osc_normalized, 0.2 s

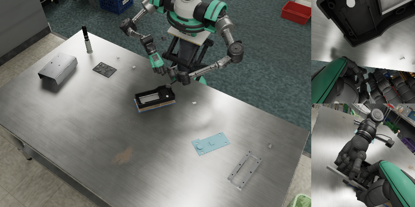R 461 69 141, -18 15 -97, 57 82 2, 16, tips 15 31 124, 24 62 125, 6 62 125, -10 40 66, -21 39 60. L 426 87 142, -46 -89 6, 20 -4 98, 0, tips 18 -37 106, 19 -57 108, 7 -45 63, -10 -43 56, -22 -42 51. Base. Camera 1525 736 1349, -52 -36 -77, -56 83 -1

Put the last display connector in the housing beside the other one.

[0.001, 0.000, 0.005, 0.000, 0.000, 0.000, 0.86, 0.000, 0.015, 0.000, 0.000, -0.018, 0.000, 0.000, -0.017, 0.001, 0.000, 0.000, 0.000, 0.000, 0.000, 0.000, 0.000, 0.000, 0.000, 0.000, 0.000, 0.000, 1.00, 0.000, 0.000, 0.000, 0.000, 0.000, 0.000, 0.000, 0.000, 0.000, 0.000, 0.000, 0.000, 0.000, 0.000, 0.000, 0.000, 0.000, 0.000]
